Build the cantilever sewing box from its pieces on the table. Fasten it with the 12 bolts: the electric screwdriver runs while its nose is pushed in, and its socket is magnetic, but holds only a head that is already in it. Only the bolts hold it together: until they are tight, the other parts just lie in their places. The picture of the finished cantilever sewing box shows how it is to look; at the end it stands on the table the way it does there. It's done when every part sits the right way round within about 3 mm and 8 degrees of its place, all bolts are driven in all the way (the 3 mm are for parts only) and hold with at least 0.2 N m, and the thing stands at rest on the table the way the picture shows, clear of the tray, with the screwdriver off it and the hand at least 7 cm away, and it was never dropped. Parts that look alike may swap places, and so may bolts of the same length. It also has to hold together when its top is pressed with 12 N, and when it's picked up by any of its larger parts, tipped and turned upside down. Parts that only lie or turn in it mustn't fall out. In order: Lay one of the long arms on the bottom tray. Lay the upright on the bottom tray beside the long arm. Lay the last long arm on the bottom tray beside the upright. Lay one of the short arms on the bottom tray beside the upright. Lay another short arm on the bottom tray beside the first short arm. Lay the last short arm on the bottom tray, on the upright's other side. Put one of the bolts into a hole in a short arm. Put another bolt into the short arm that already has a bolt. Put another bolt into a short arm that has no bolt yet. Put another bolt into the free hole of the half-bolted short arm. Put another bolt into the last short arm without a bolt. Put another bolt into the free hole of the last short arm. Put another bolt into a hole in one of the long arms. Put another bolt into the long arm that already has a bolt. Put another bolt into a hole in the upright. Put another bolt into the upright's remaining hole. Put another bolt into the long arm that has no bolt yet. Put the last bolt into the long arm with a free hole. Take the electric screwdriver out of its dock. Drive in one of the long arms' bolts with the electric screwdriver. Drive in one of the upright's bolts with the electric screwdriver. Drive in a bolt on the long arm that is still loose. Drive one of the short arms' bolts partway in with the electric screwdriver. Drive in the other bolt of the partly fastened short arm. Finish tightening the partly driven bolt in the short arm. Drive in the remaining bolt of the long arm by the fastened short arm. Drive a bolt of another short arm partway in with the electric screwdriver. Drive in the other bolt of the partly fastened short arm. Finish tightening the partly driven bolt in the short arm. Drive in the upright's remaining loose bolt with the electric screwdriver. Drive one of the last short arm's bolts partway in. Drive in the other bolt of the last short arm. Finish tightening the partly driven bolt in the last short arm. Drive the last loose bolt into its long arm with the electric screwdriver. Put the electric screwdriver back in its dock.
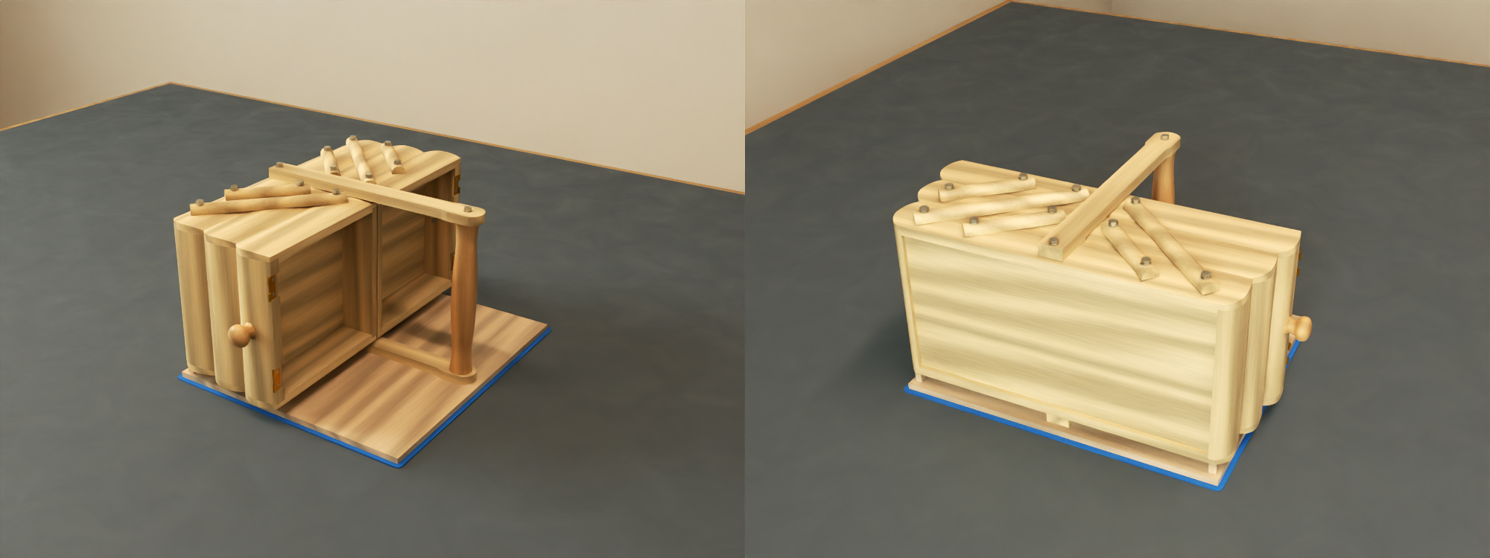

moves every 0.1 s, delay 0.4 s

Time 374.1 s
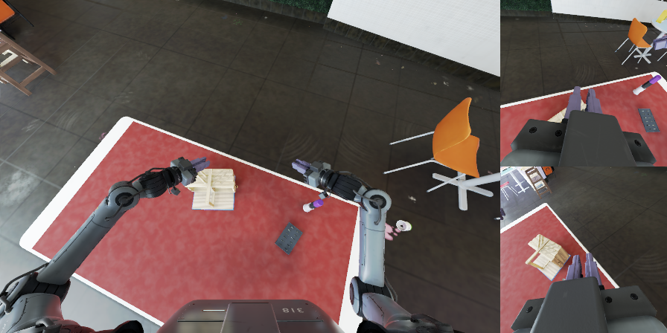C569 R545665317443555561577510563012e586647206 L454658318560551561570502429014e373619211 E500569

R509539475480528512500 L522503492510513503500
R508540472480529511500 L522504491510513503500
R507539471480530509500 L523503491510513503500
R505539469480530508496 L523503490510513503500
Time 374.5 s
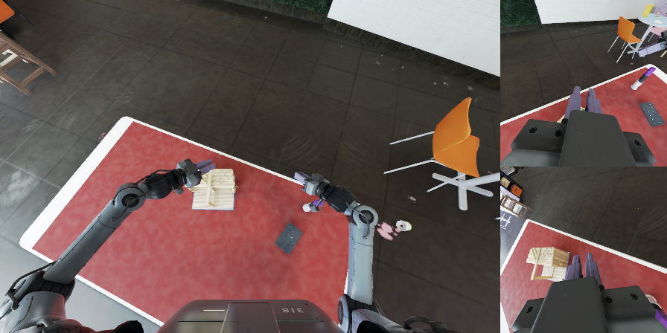C569 R551683310457564563589539522012e575648194 L461659315567547558559512421014e374621211 E500569

R503537466481530508500 L524503491510513502500
R501536463482531507500e478490479 L523504491510513502500
R502536463482532505506e489491480 L522504491510513503500
R503536464482532503500 L521503491510513503500
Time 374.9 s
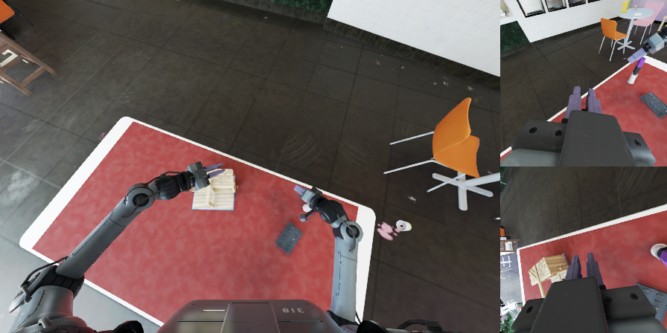C569 R555700299472577557579552469015e561647184 L471661312576542550542528414014e377624214 E500569

R501535463483532502500e496495490 L519502493509512502500
R499533461483532501500e507497492 L518502494507510502500
R498531460484533499500 L517502495506508502500
R495530459485533498500e500501502 L515502497505507501500
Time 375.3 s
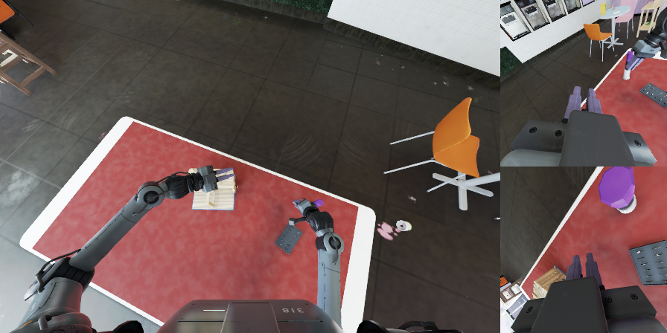C569 R556716284487590543548543424011e550643175 L481662308583538540523543413014e380626218 E500569

R491529457485533496500 L511505498504505501500
R493528457485533494500 L510505500503503501500
R492528462487530494500e496506516 L508506502
R490527469489526494500e500507517 L505505503
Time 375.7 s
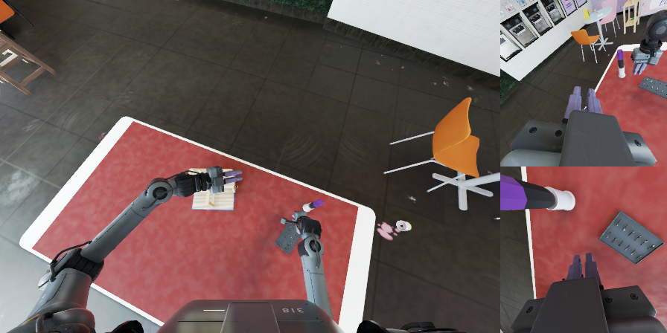C569 R557731268501598521503521402011e550642172 L490663305588537532508554416014e383628223 E500569

R494523478492518495500e502506516 L504503503
R496517488496510497500e503505511 L503502503
R499512495498505498500 L503502502
R500508498 L503502500
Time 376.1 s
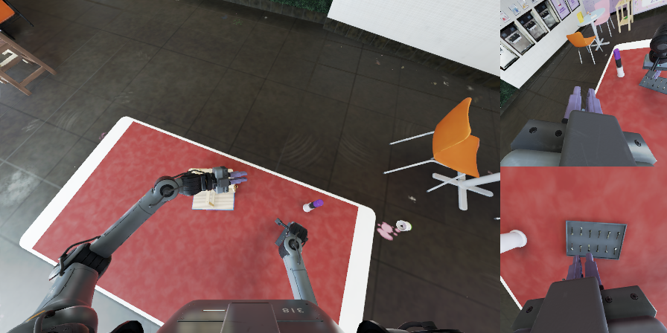C569 R553744250512599496457502410011e547643176 L494665305589537528503557418014e387630226 E500569

R500503500
hold
hold
hold
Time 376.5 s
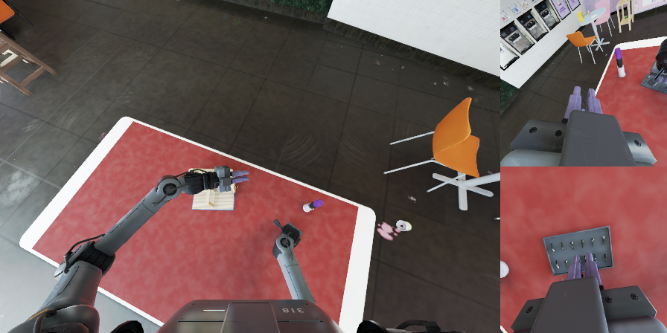C569 R552752243517598486440499420011e548645181 L496666306589536528503557418014e388631227 E500569

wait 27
R500502500
R500505500500499500500
R500506500
R501505500
R501505500
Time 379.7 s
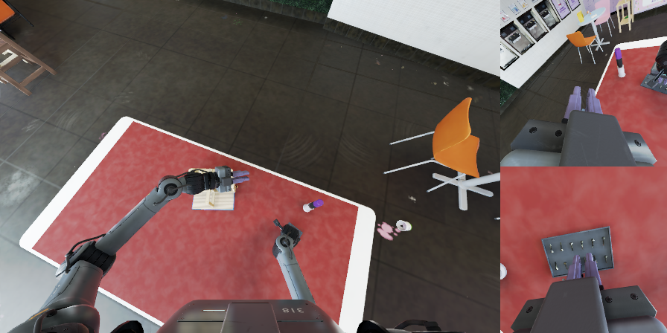C569 R552753243516598486440498420011e548645182 L496667306589537528503557418014e388631227 E500569

R500506500
R500506500500499501500
R501505500
R501505500
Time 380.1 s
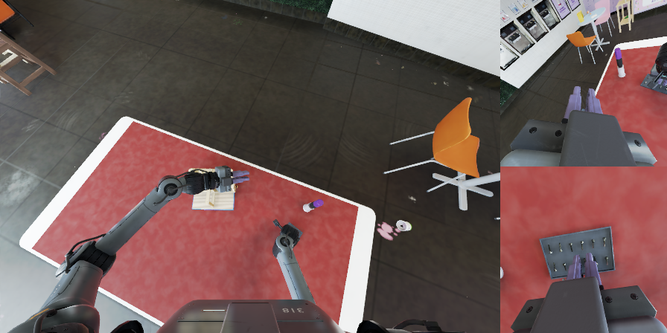C569 R552755243517598486441498419011e547645183 L496667306589537528503557418014e388631227 E500569

R500505500
hold
hold
R500500500
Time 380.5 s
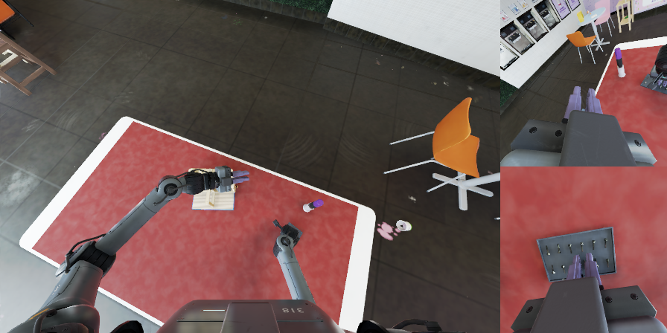C569 R552758243516598486441498419011e547646184 L496667306589537528503557418014e388631227 E500569

hold
hold
hold
hold
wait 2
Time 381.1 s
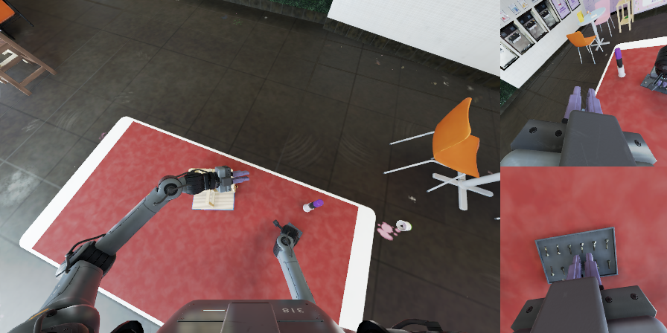C569 R552759243516598486441498419011e546646184 L496667306589537528503557418014e388631227 E500569

R500501500
R500502500
R500502500
hold
R500501499
R500502500
R500502500
R500502500
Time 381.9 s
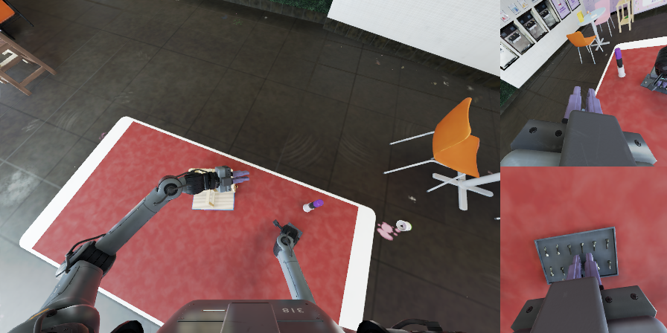C569 R552760243516598486442498419011e546646185 L496667306589537528503557418014e388631227 E500569

R500502500
R500502500
hold
hold
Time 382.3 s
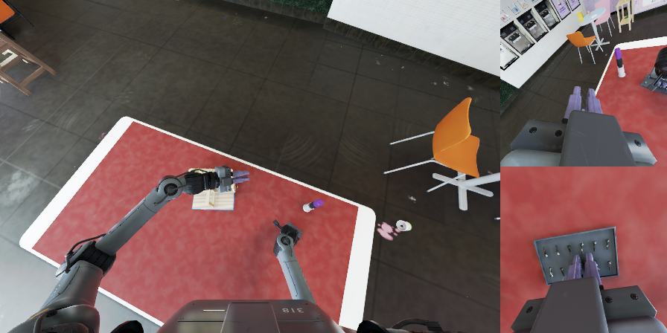C569 R552760243516598486441498419011e546646185 L496667306589537528503557418014e388631227 E500569

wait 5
R500502500500500499496
hold
hold
hold
hold
R500502500500500500497
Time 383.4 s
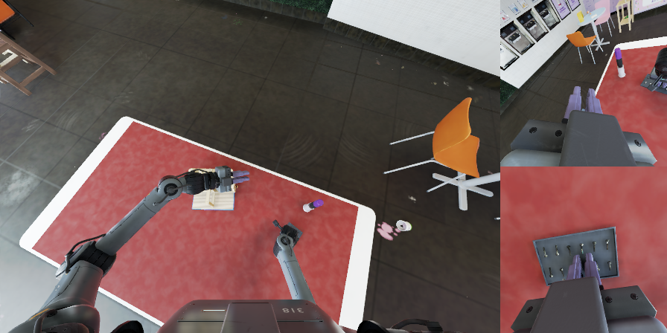C569 R552761243516598486441498419011e546646185 L496667306589536528503557418014e388631227 E500569

hold
hold
hold
hold
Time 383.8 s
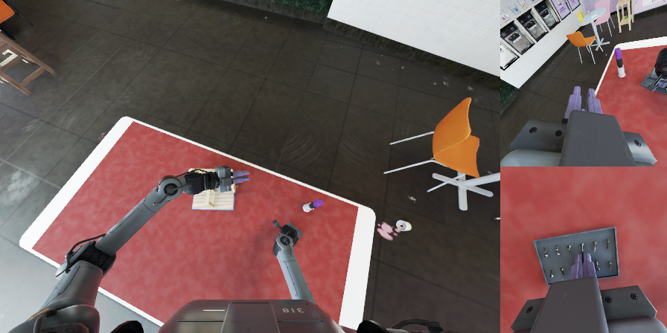C569 R552761243517598486441499419003e546646186 L496667306589536528503557418014e388631227 E500569

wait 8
R500500499
R499494500502499501500
R497484504505498502500e503494481
R493473511512497504500e509490468
R488465519519495506500
R484462526523493507500e507482460
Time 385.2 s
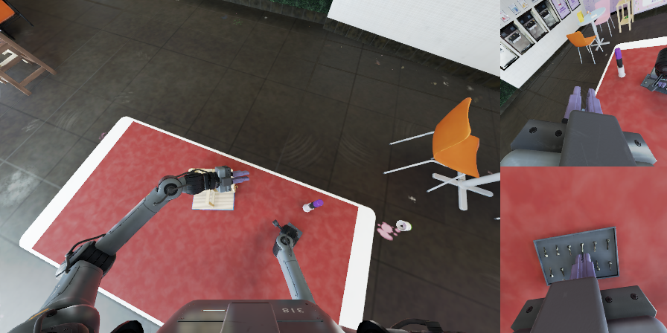C569 R552761243517598486441498419002e546646185 L496667306589537528503557418014e388631227 E500569

R480462534525492508500e513484467
R478462538525492509500
R477461539523491508500
R475460537520491507500e506495490
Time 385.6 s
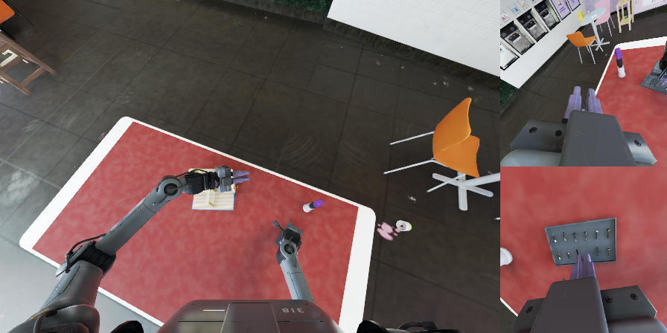C568 R549749247511599504445509417002e548642173 L496667306589536528503557418014e388631227 E500569

R476460535518491506500
R477460535516491505500
R477461536515491505500
R477462534513491504500
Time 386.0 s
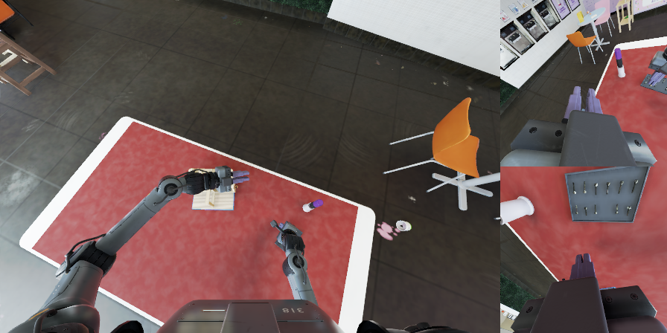C569 R540732262496592538453532418002e551636162 L496667306589537528503557418014e388631227 E500569

R477463532510490503500e508508511
R475464532508489502500
R475464534507489501500
R475464533506488500500
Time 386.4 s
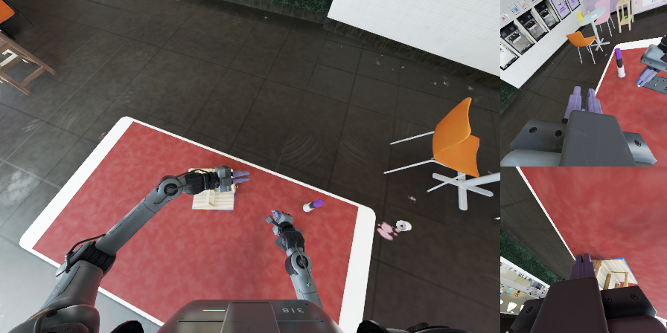C569 R529714277482580558460548422002e554636162 L496667306589537528503557418014e388631227 E500569

R476463532504488499500
R477464531501487498500
R477465530499487497500
R479468528498487495500
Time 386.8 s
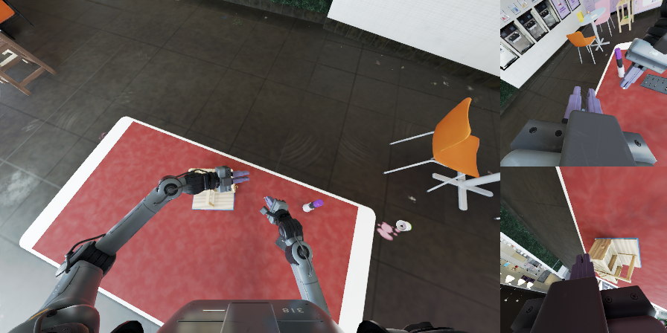C569 R518698291470571564471557423002e555641169 L496667306589536529503557418014e388631227 E500569

R482473523497488495500e487508543
R488480516497491496500
R493487509498494498500
R496495503499497499500
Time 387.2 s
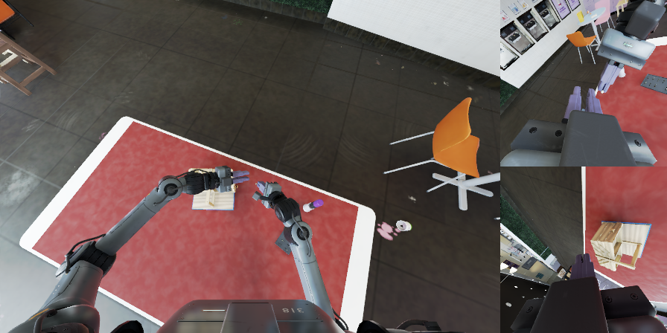C569 R507682304460570559488560421002e554647184 L496667306589536529503557418014e388631227 E500569

hold
hold
hold
hold
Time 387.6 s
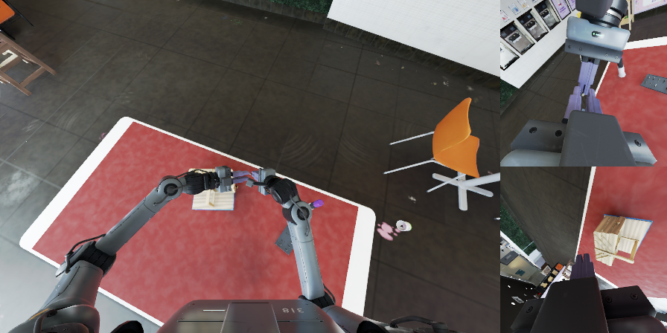C568 R501673312457574551503558418002e548649198 L496667306589536529503557418014e388631227 E500569

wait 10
L502502501
L504503503
L506505504
L506506505
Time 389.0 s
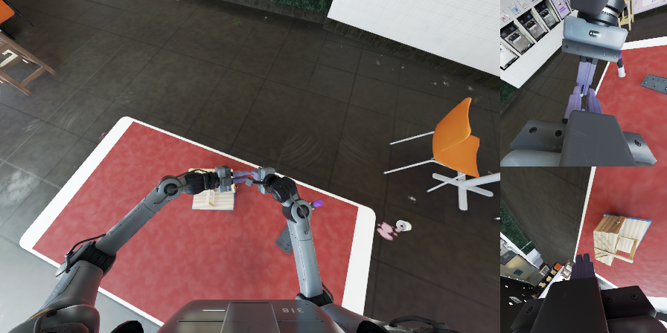C569 R501673312457575551503557418002e547649198 L496667306589537528503557418014e388631227 E500569

L505504504
L503502503
hold
hold
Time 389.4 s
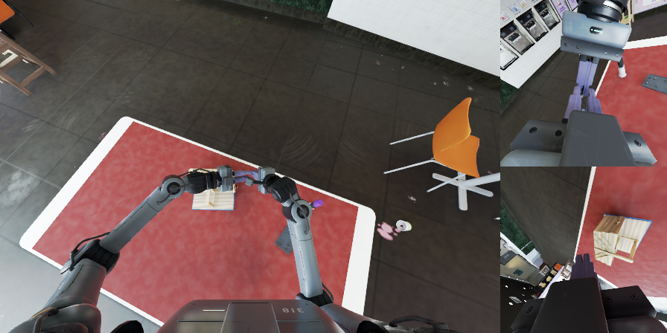C569 R501673312457575551503557418002e547649198 L498669308589537528503557418014e390632228 E500569

hold
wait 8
L502500500
L504500500
hold
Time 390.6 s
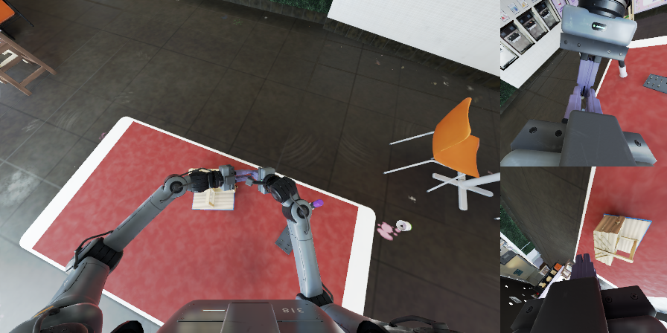C569 R501673312457575551503557418002e547649198 L499669309589537528503557418014e392632230 E500569

hold
hold
hold
hold
hold
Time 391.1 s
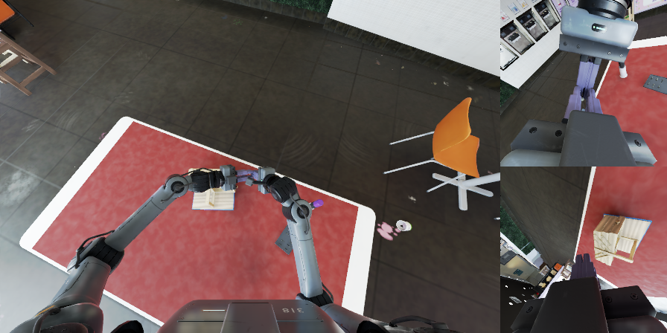C569 R501673312457575551503557418002e547649198 L500669309589536528503557418014e392633230 E500569

hold
hold
hold
hold
L500500500500500500486
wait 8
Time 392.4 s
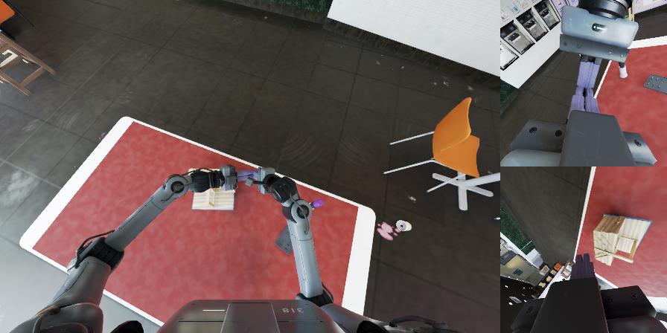C569 R501673312457575551504557418002e547649198 L500669309589537529503557418006e392633230 E500569

hold
hold
hold
R500500501500500500514
R500500501500500500508
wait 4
L500500501
hold
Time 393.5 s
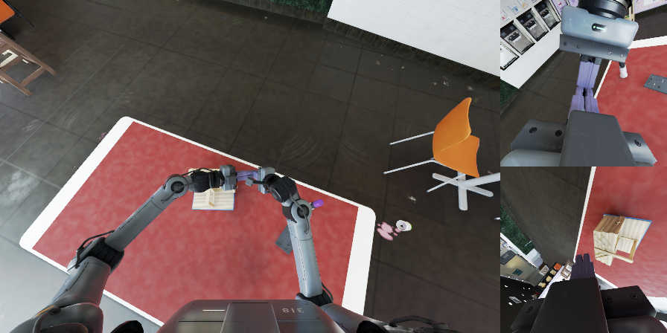C569 R501673312457575550504557418002e547649198 L500669309589536529503557418006e392633230 E500569

hold
hold
hold
hold
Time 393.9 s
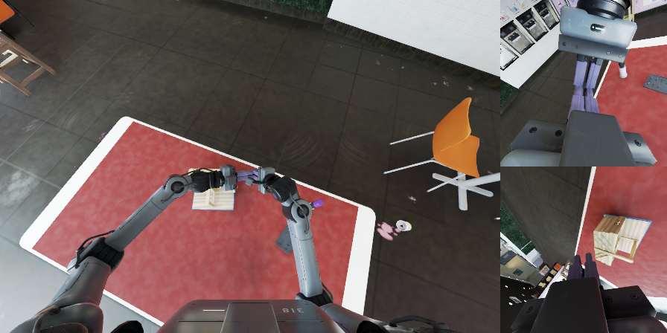C569 R501673312457575551504557418010e547649199 L500670309589537528503557418006e392633230 E500569

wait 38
R502502500 L499499500
R506506500499501500500 L498498499
R513513496497502499500 L495499500499500501500
R520521489495504497500 L492501503498499503500
R523528481494507496500 L490503507496498505500
R523532473492509495500e534500480 L488506511495498506500
R522534469490509494500 L488510517494498508500
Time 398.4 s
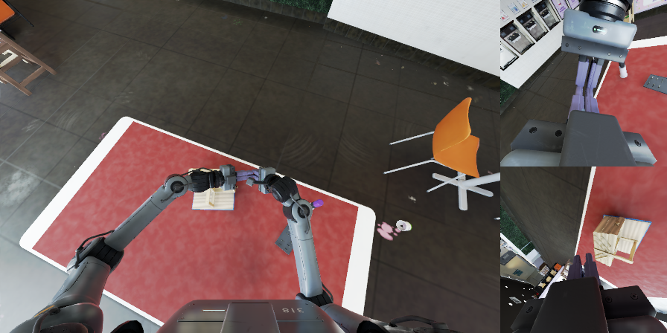C569 R502674312457575550503557418010e547649198 L500669309589537528503557418006e392633230 E500569

R522534470490509494500 L488514522492497510500
R522534471490510494500 L488517525491496512500
R523535471490510494500 L486519525491497512500
R523534471490510494500e526497495 L484521524492497512500
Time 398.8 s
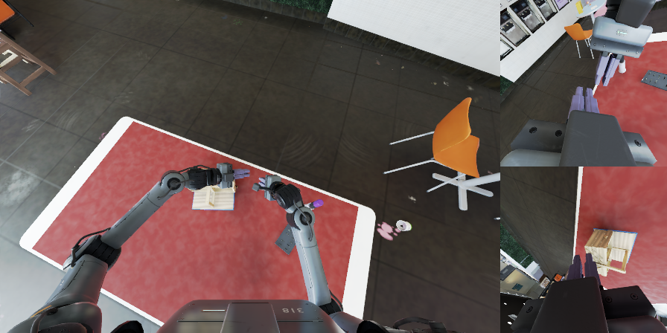C569 R511686304466582546498549413010e556649192 L495671312585544528501553415006e391631232 E500569

R522534470490510494500 L484522521492496512500
R523533469490509494500 L485524517491496512500
R521531469490509494500 L484525514491496512500
R520530469490510494500 L483527511491496512500
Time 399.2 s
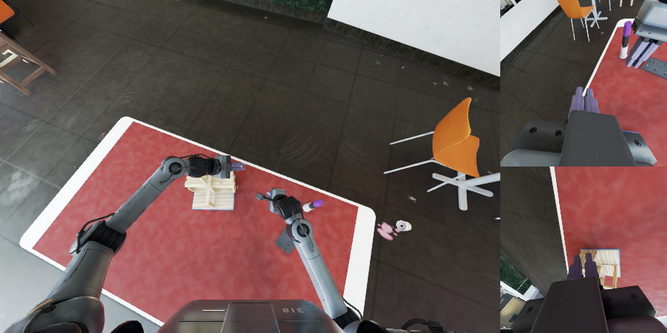C569 R521701292480591537489536407010e568648187 L490678322576560525498541409006e394628243 E500569

R521532467489510494500 L483528506491497512500
R522533467489510494500e507498498 L484528501491496512500
R523532468490510494500 L484528495491496512500
R524532469490510493500 L486527490492497511500
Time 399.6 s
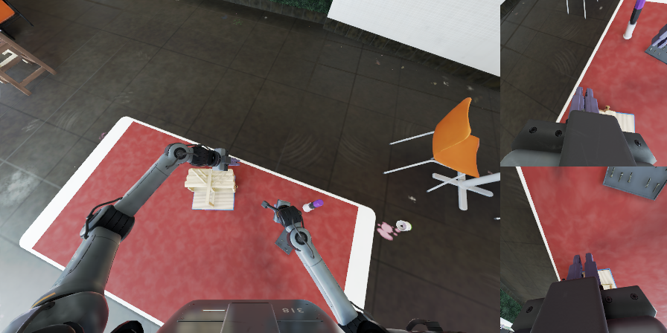C569 R531716279494597525478523405010e576646185 L482688330563575520497528404006e400625253 E500569

R522533468489510494500 L488525486493497511500
R521532469489509494500 L492523486493497510500
R521529471491509494500 L495521488494498507500
R518525478493507496500 L496517491496498505500
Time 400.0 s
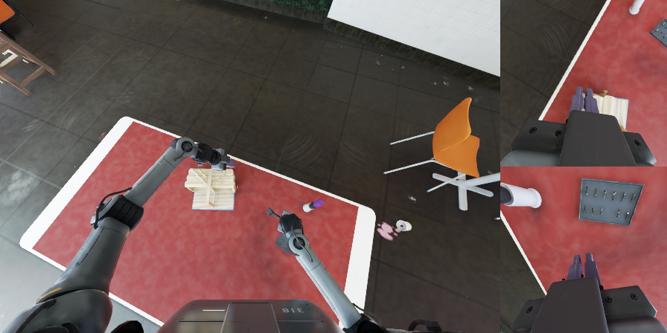C569 R542730265506599510465511407010e579645183 L475701330548587512499514401006e406623260 E500569

R511521485495504498500 L496513495498499503500
R505517492497502499500 L498509498499500502500
R502511498499501499500 L499505499
R501506501 L500502500
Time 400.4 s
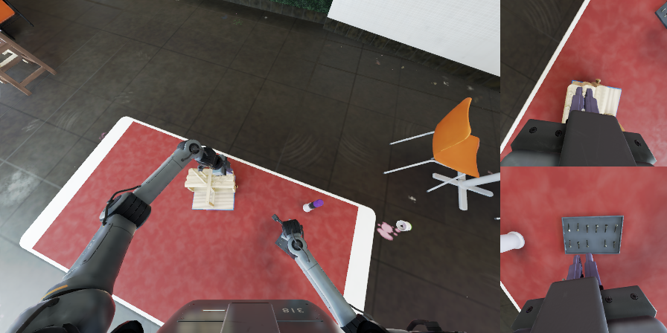C569 R552744252516599493452501412010e576646183 L471711324535593504502503400006e411624261 E500569

hold
hold
L500500500
hold
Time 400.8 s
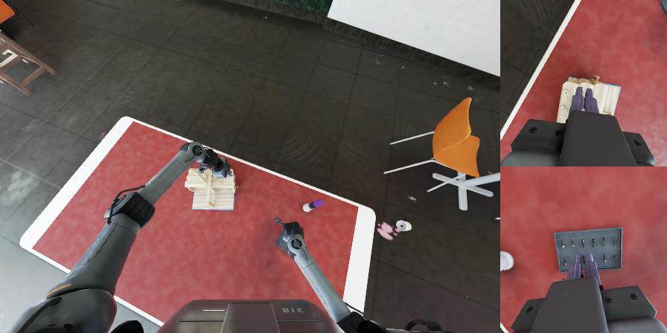C569 R555752248518598487448498414010e573647184 L470716323532595502503501400006e413624262 E500569

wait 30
R500503500500500499500 L500501500
R501505500 L500502500
R501506500499500498500 L501503501
R501505500 L501503500
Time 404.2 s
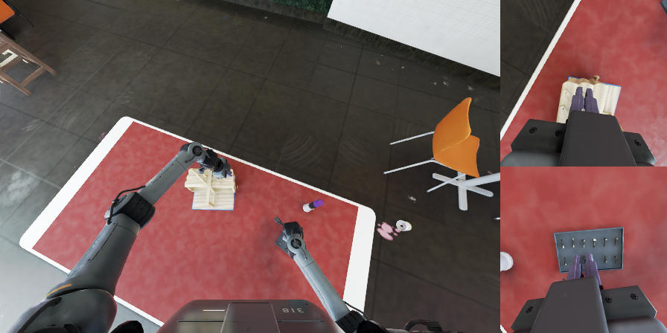C569 R555753248518598487448498414010e572647185 L470716323532595502503501400006e413624262 E500569

R501505501499500499500 L500503501
R501505500499501499500 L500503500
R501505500499501498500 L501502500
R501505501499500498500 L500502500
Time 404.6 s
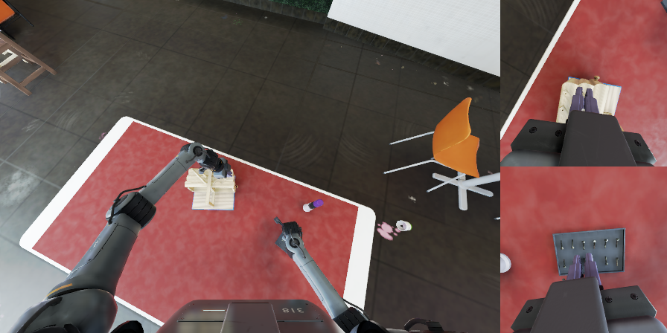C569 R556755248520597487448499414010e572647187 L470717323532595502503501400006e413624262 E500569

R501505500 L500503500
R500505499 L500503500
R500504499
R500502500
